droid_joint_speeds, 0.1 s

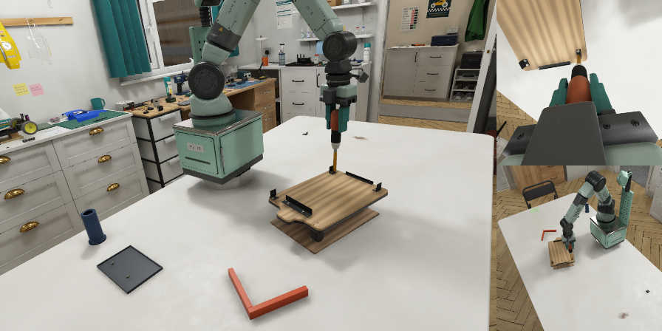R joints -37 27 -26 118 19 38 106, 397 78 233, 0 0 -100, -95 31 0, 34. Camera 717 -763 517, -57 71 -41, 80 59 -8

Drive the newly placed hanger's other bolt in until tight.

[-0.01, -0.02, -0.02, -0.04, -0.03, 0.05, 0.03, 0.74]
